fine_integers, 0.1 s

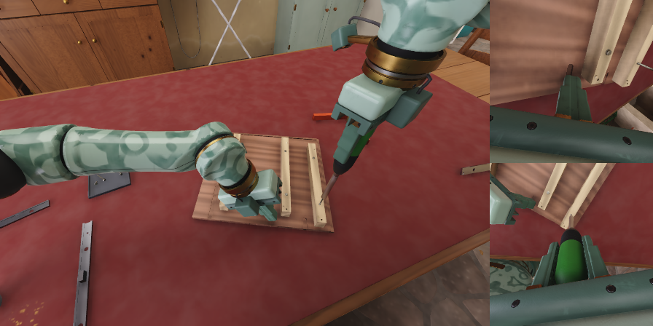R 423 -204 966, 0 0 -100, 50 -87 0, 30. L 416 -94 782, -15 -48 -87, -26 -83 50, 0. Base. Head -8 50. Camera 218 -10 1206, 64 -9 -77, -13 -99 0
42297,-20418,96636,-30322,-8123,32,3009,41641,-9434,78239,25922,-3956,-1065,0,0,0,0,-1334,8743

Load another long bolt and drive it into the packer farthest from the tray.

42270,-20315,96182,-30331,-8122,25,2031,41591,-9440,77888,25962,-3956,-1096,0,-1,0,1,-1310,8742
